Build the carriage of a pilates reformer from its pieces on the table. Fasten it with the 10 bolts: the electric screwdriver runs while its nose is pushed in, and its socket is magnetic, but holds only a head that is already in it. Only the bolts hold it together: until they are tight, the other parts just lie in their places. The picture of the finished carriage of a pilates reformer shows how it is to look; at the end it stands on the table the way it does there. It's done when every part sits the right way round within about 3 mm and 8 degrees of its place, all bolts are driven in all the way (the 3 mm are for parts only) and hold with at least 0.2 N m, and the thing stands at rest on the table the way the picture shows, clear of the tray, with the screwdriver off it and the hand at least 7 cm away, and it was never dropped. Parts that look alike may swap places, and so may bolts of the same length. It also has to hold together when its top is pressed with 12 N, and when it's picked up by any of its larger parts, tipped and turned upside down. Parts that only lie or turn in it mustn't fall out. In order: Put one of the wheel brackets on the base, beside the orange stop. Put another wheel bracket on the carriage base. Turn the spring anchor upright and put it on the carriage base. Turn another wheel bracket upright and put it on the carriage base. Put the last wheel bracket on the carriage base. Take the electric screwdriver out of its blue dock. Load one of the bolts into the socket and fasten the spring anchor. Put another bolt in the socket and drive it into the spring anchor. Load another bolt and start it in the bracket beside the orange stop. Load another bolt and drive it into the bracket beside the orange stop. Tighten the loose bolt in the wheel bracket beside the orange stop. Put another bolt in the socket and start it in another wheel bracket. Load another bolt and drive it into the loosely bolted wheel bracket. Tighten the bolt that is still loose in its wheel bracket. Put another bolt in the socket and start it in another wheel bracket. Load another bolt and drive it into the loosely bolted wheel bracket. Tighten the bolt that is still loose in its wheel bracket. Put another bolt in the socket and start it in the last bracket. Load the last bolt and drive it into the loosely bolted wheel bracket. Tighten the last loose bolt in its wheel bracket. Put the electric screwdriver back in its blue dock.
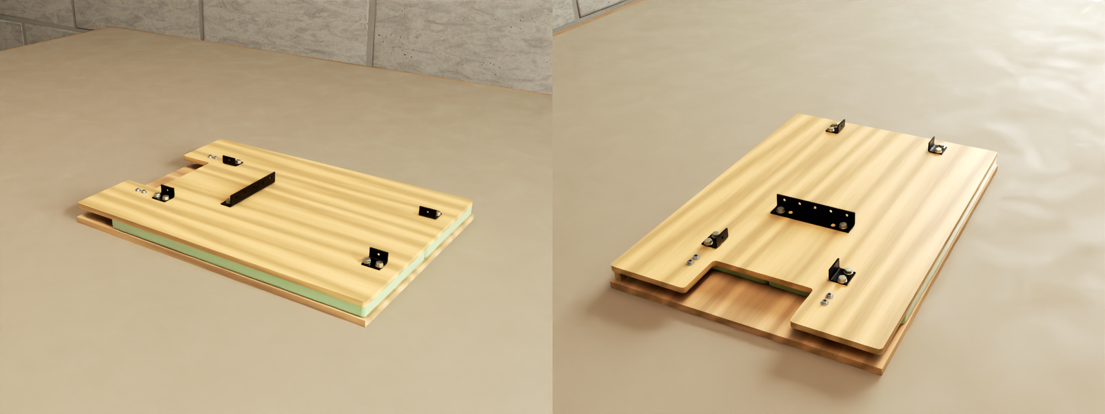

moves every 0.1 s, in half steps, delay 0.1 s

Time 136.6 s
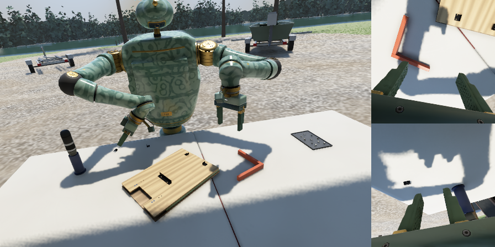C526 R412614449435575489511495401034e385541443 L537591425499600497432501574081e588549473

R441522550508512509500
R452520541507510508495e471518513
R466514530506508506500 L501500502
R481506519
R492502507501502502500
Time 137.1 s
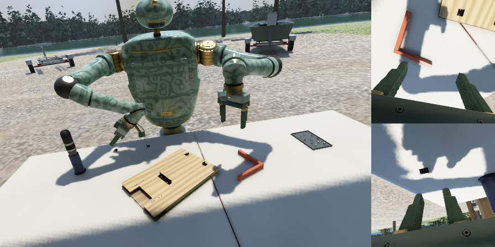C526 R399619460429571500501501400033e378545446 L539590425499600498432501574081e590548475

R498500501
hold
hold
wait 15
R499504503
R499510503
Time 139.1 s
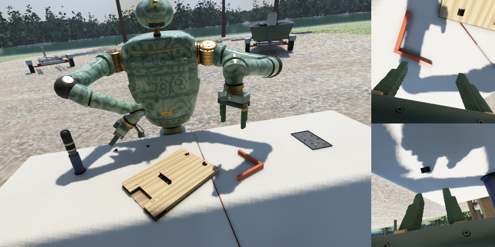C526 R399619461429570501500501400033e378545446 L540590425499600498432501574081e590548475

R500518504
R500526504
R500532504
R501534502
R501528502e500530507
